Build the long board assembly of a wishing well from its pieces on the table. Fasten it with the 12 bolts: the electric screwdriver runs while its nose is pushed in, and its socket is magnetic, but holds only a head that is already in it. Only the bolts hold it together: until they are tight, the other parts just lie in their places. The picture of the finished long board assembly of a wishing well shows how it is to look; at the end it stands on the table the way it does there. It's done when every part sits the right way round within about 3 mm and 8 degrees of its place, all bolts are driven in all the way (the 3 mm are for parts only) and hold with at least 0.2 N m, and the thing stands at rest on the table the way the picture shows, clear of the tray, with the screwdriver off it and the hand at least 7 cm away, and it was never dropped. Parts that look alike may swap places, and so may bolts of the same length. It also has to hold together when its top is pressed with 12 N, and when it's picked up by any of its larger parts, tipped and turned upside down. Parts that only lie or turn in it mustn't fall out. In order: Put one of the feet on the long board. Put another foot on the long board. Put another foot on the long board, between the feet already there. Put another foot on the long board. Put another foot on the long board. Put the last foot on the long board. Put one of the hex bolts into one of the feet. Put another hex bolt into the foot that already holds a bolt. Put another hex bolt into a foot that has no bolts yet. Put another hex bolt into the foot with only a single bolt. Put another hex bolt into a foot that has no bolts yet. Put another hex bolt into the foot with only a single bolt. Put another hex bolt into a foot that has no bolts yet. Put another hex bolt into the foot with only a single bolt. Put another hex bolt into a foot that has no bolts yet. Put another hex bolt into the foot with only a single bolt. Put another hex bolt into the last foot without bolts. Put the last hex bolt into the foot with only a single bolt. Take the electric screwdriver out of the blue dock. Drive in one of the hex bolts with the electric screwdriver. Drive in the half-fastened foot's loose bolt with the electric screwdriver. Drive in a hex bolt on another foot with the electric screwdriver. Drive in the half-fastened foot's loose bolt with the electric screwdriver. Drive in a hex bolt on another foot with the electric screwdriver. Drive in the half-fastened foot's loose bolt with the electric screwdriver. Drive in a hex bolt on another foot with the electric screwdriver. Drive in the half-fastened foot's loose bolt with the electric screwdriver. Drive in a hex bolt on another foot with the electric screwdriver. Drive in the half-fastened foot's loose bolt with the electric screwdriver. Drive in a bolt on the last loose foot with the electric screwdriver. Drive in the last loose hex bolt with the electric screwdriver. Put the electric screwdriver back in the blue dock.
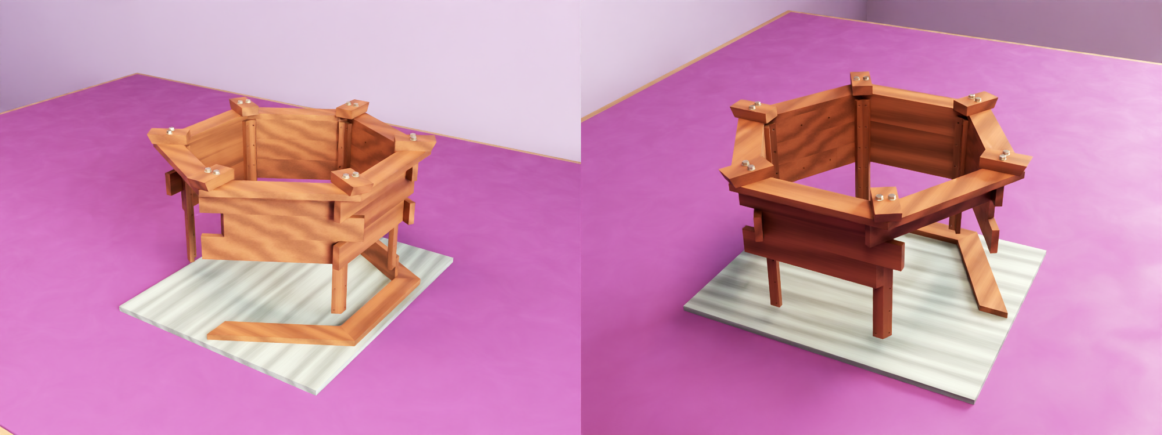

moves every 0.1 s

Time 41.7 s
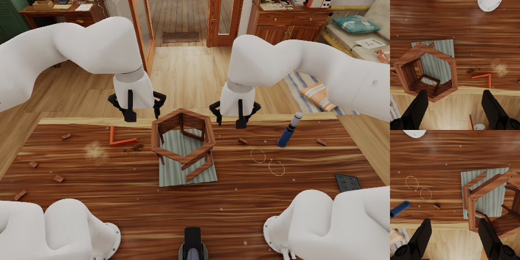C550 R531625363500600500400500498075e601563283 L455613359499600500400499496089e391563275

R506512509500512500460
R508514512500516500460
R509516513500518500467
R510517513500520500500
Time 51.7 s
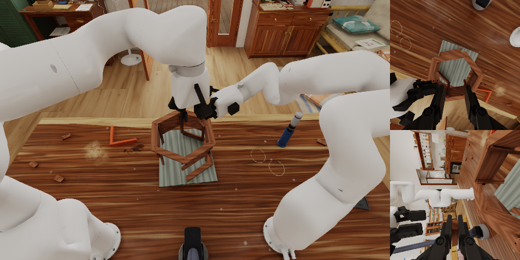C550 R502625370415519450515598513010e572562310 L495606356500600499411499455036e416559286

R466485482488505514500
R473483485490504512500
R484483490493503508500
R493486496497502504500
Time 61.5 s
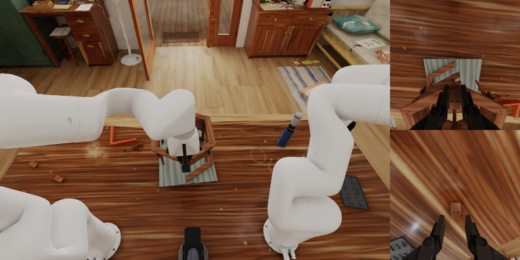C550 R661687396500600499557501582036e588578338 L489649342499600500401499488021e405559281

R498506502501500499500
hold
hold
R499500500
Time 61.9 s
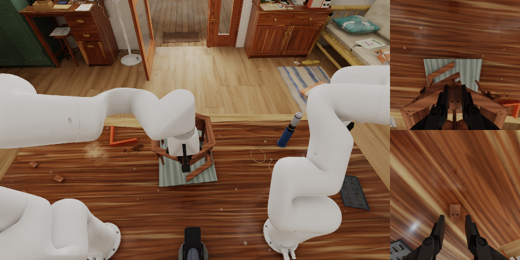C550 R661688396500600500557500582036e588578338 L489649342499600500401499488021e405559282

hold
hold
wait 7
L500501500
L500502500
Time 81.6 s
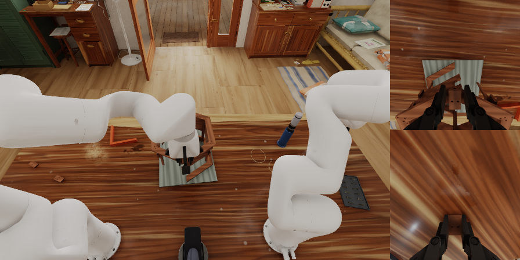C550 R661696396500600500557500582021e590581341 L489653341499600499401499489033e406559282

R501483500500501500500 L496486505501497499500
R501472500500503500500 L490478512500493500500
R499458500500508500500 L480477523500489500500
R494449500500513500500 L471483532500485500500
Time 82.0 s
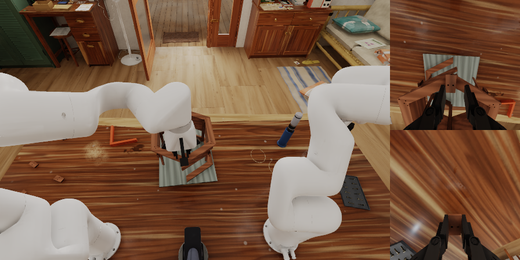C550 R661686396500600500561500579021e588577337 L485645346500600499402500481033e403560281

R488444502500515500500e484480476 L462491539500483500500
R482443501499517500500 L458493541500482500503
R475448500499516501500 L457497539500483501500
R469449500499517500500 L455500540500482501500
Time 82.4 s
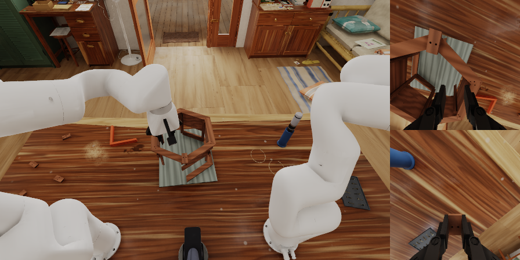C550 R654664396501600501577499563021e582568325 L468642362500600499410499457034e402560280

R465455499499517500500 L456502537500483500500
R459459501499516501500 L454503534500482500500
R457463501499516501500 L453503531500482500500
R452466502499517500500 L452504529500483500500
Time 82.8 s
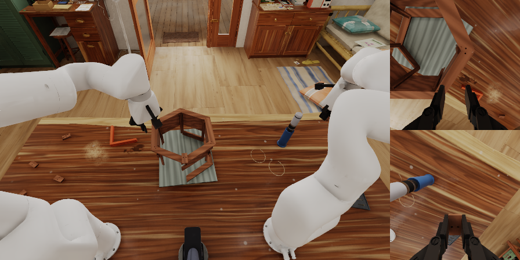C550 R638647396500600500590500544021e582561309 L450643376500600499423499436036e404559282

R447469503499517500500 L450505529501483500500
R445473502499516500500 L451506528501483500500
R444476501499516501500 L451508526500482501500
R444479501500516500500 L451507525500482501500
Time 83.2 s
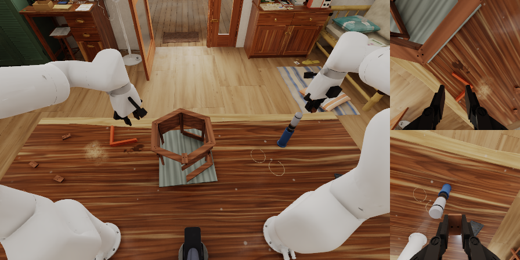C550 R617635397501600500598499521021e587560295 L429646387500600499441499419036e407559286

R444482500500517500500 L449509523500483500500
R444485500499516500500 L447508522501483500500
R442486500499516501500 L444510520501482500500
R442489501500516501500 L447510519501482500500
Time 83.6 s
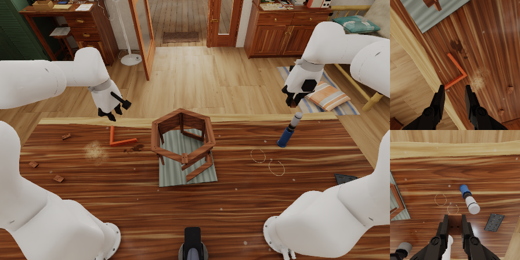C550 R594629397501600499600499498021e588559290 L407649396500600499463499407036e412560293

R444491501500517500500 L448512516500483500500
R441494501500516500500 L446513515500483501500
R439496501499516500500 L444514513500483501500e512509531
R440497501500517500500 L444515512501482500500
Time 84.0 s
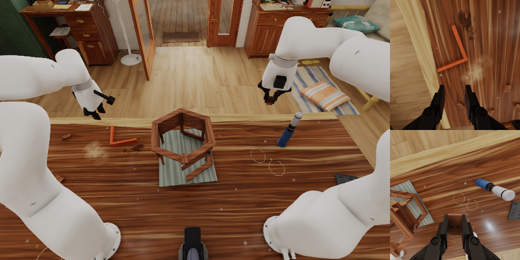C550 R570626397501600499597499474021e585559292 L385655402500600499487499401036e416563305

R441499501500516500500 L446516510501483500500
R442502501500516501500 L446517507500483500500
R443507501500516501500 L448519506500483500500
R444509502500517500500 L446520505501482500500e495519533
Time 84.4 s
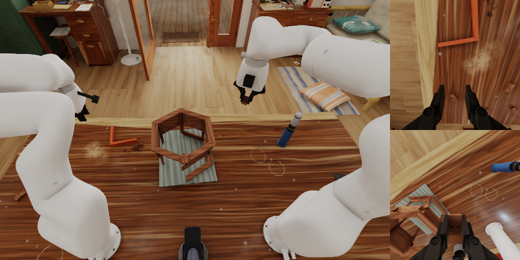C550 R546627397500600499588499453021e579559296 L363662406501600499512499401036e417569319

R445512502500516500500 L448522503501482501500
R444516502500516500500 L449526502500482501500
R447523501500516500500 L451529500500483500500
R450529501500517500500 L455534500501483500500
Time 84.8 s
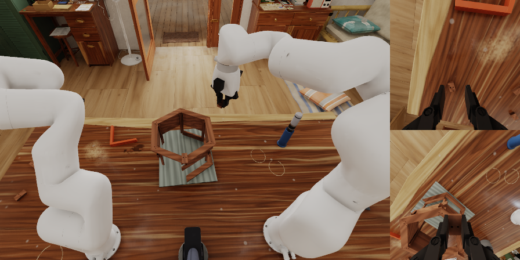C550 R523633398501600498575498433021e571561303 L342672406501600499537499407036e411578332

R461536500500515500500 L465538499501485500500
R472540499501514501500 L478539500501487501500e490523519
R487534499501510501500 L492531500501492501500
R496521500 L499518501
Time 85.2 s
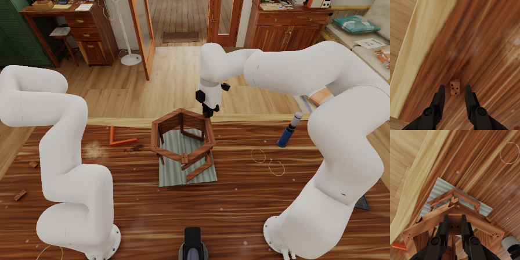C550 R511648398501600498560498420021e564563308 L332687406501600499553499415036e406587340

R500509501 L499507499
L501502500
hold
L500499501500500500500
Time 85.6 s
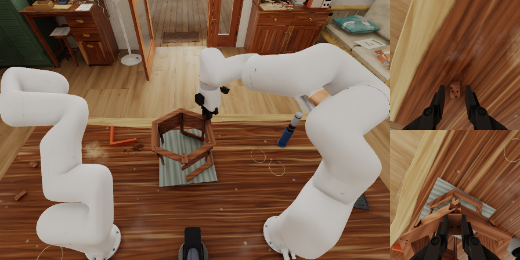C550 R511650398500600499560499420021e564563309 L331688406500600500553500415036e406588340

R500499500
L500500500
hold
hold
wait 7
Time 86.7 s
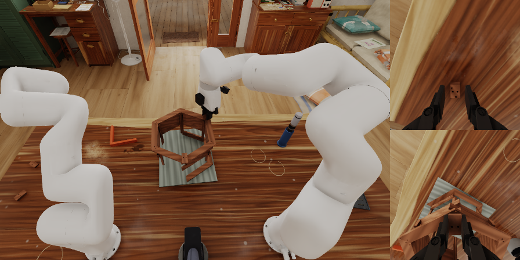C550 R511650398500600499560499420021e564563308 L332688406500600500553500415036e406588340

R500501500e496500498
R499503500
R499505500
R500506500501500500500
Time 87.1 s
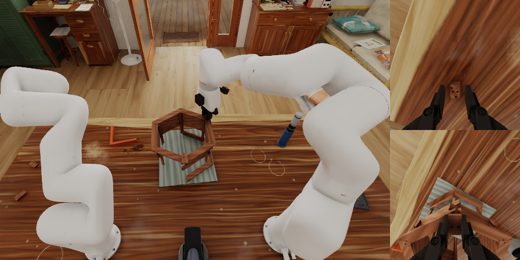C550 R511651398500600499560499420021e562563308 L331688406500600500553500415036e406588340

R500505500501500501500
R500505500
R500504500
R500504500
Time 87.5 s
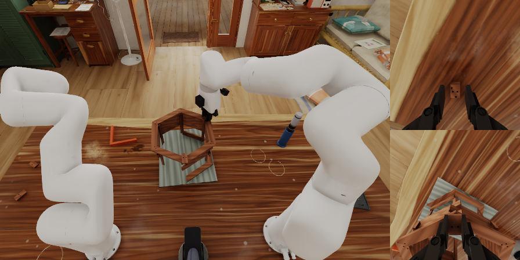C550 R511653398500600499560500420021e563563308 L332688406500600500553500415036e406588340

R500500500
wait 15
R501501499
hold
R501502499
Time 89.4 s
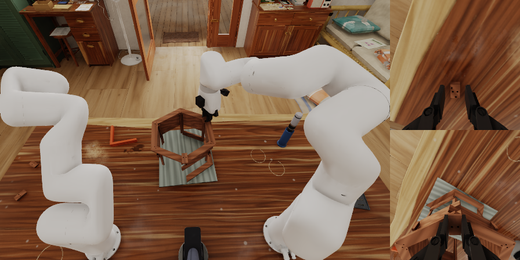C550 R511653398500600500560500420021e563563308 L331688406500600500553500415036e406588340

R500502500
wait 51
L500501500
L500504500
L500509500
L500514500
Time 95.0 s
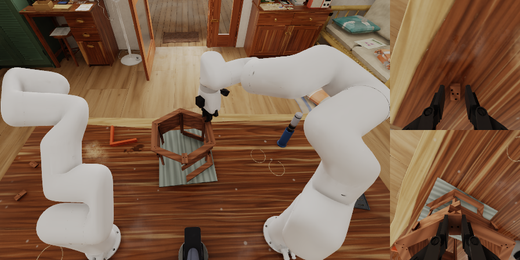C550 R511653398500600500560500420021e563563308 L331691406500600500553500415036e406589341

L499516500
L499515500
L499511500
L500506500
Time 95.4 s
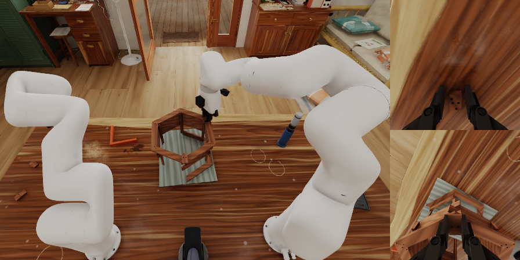C550 R511653398500600500560500420021e563563308 L331696406500600500553500415036e405591343

L500503500
L501502500
hold
L500500500500500500464
hold
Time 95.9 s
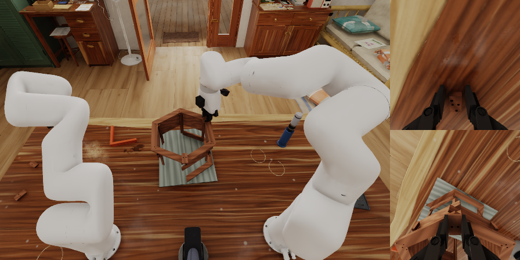C550 R511653398500600500560500420021e563563308 L331697406500600500553500415036e405591343

hold
hold
hold
hold
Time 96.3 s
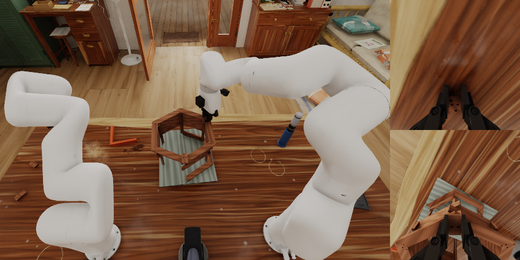C550 R511653398500600500560500420021e563563308 L331696406500600500553500415021e405591343

hold
hold
hold
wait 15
R500502499500500500515
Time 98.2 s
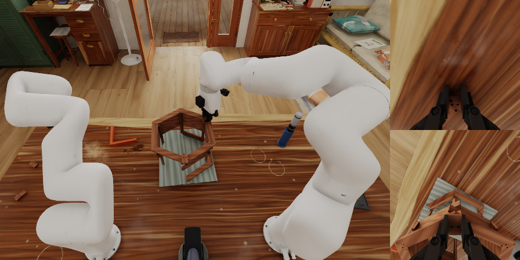C550 R511653398500600500560500420021e563563308 L331696406500600500553500415021e405591343

R500502499500500500512
hold
hold
hold
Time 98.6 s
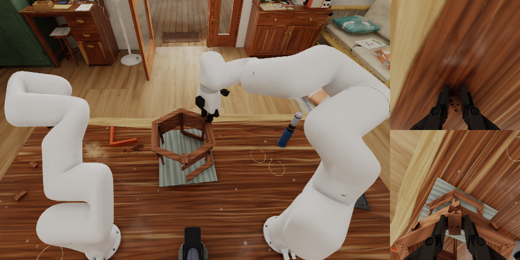C550 R511653397500600500560500420033e563563308 L331696406500600500553500415021e405591343

hold
L500499500
L500495500
R500499500 L501487501500500499500
R500495500 L502475501500500498500
R500489501499501502500 L509465500500500495500
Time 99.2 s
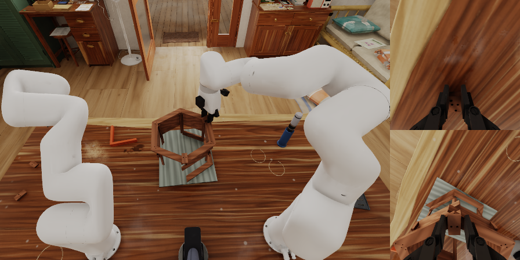C550 R511653397500600499560499420033e563563308 L332692406502600500553499415021e405589341

R499483501497503505500 L522460496500500489500e502480484
R499482499494506509500 L535459493500500485500
R497483496491508512500 L543461490500500483500
R496485494490509514500 L546465489500500483500
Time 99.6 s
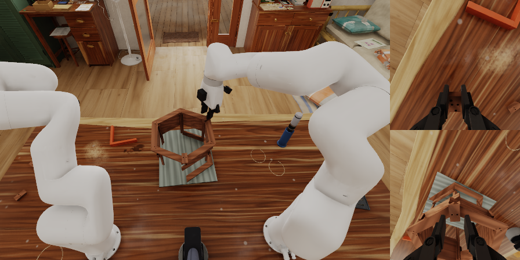C550 R511646397488599492554500416033e565562308 L344676404519598501553491415021e406580333

R495486493490509515500 L547468488500500483500
R494487492490510515503 L549468489500501483500
R495486491489510515500 L550468490500501483500
R495487490489510516500 L551469490500500482500
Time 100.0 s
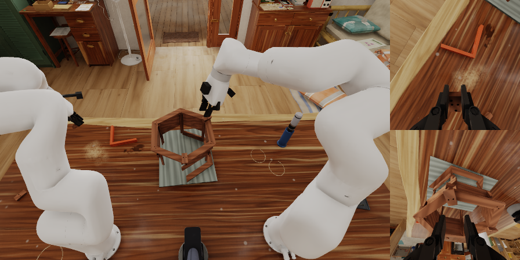C550 R508640394467593482542497409035e568562307 L363663399540592501549480415021e407572323

R495487491489509516500 L551470490500500482500e504487480
R494487491490509515500 L550471490500500483500
R493486490489510515500 L552471490500500483500
R492486490489510516500 L552472489501500483500
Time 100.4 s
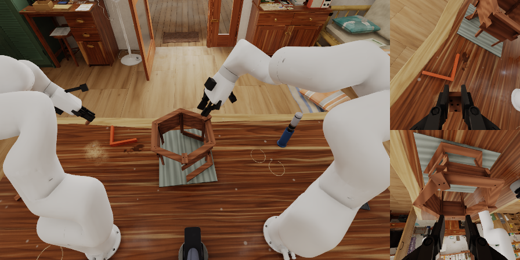C550 R506635390446580475531492405036e571561305 L383651395560580502544470415021e408566314

R493489490489510515500 L553472489501501483500
R492488490490509516500 L552472489500500482500
R493488491490509515500 L550473489500500483500
R492489490490509515500 L550475488500500483500
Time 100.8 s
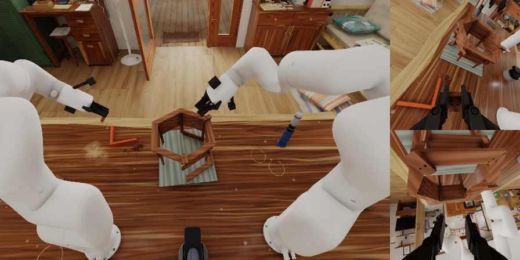C550 R503630386427563473520483404036e574560303 L404640391577564503535461415021e408562304

R491488490490510515500 L550473488501500483500
R492489491490510515500 L551473488501500483500
R491489491490510515500 L551474489501500483500
R490490491490510515500 L552475489500500483500
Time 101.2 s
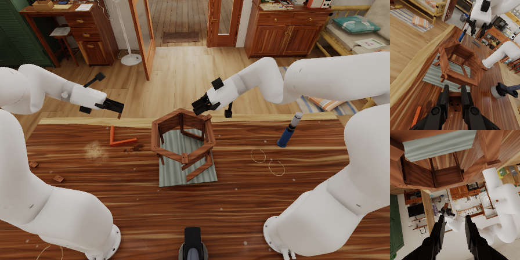C550 R499625382413543477512472405036e577560299 L425629386590544503525455414021e408560294

R490490491489510516500 L551475490500500483500
R490490491490509516500 L549475491501500484500
R489491492490509515500 L550475490501500484500
R487492493490510515500 L550476491501499484500
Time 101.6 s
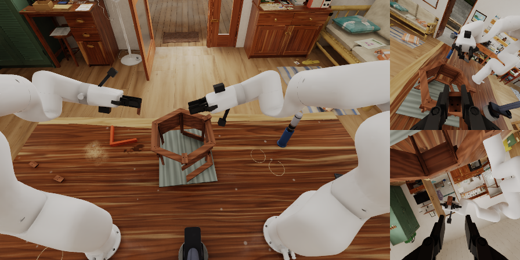C550 R495621378403520485506461408036e580559296 L446619383597523503514451414021e408559287

R486494494490510515500 L554479492501499483500
R485496496491508513500 L550484494501499485500
R482498497494505509500 L542490497500500489500
R482499499 L530495500500499493500
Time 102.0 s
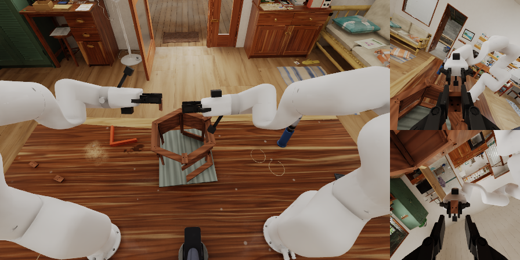C550 R488619376400501494504450413036e579559296 L466612380600503503504450413021e409559284

R487501500 L519500501500500496500
R492500501 L509501501
hold
hold
